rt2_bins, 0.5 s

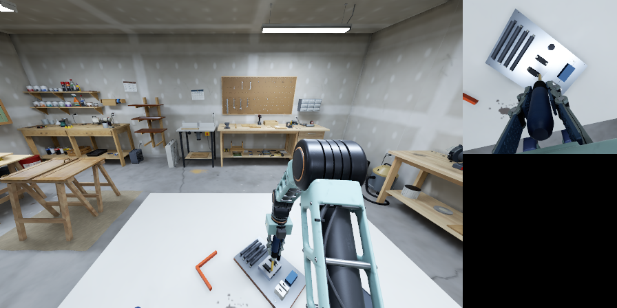R 495 -59 193, 0 0 -100, 0 -100 0, 29. Base. Camera 13 135 851, 93 0 -37, 0 -100 0

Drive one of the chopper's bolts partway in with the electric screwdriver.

0 129 132 126 128 128 128 227 128 128 128
